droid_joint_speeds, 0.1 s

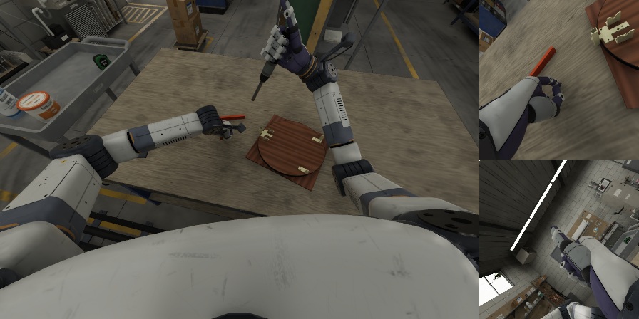R joints 34 25 -11 89 142 -63 16, 530 -133 424, -53 76 38, 84 42 33, 0, tips 68 94 80, 22 37 67, 6 32 59, -11 29 57, -27 36 68. L joints 63 22 -86 92 41 -67 56, 549 0 22, -13 5 -99, -93 34 14, 0, tips 33 -78 94, 29 -108 122, 5 -40 64, -9 -38 59, -22 -38 55. Torso joints 673. Base. Camera 116 -8 607, 49 -6 -87, -13 -99 0

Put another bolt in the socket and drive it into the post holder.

[-0.01, 0.01, 0.00, 0.03, 0.00, 0.01, 0.01, 1.00, 0.000, 0.000, 0.000, 0.000, 0.000, 0.000, 0.000, 0.000, 0.000, 0.000, 0.000, 0.000, 0.000, 0.000, 0.000, 0.04, -0.11, 0.03, -0.16, 0.05, 0.01, -0.07, 1.00, 0.000, 0.000, 0.000, 0.000, 0.000, 0.000, 0.000, 0.000, 0.000, 0.000, 0.000, 0.000, 0.000, 0.000, 0.000, 0.000, 0.000, 0.000, 0.00]
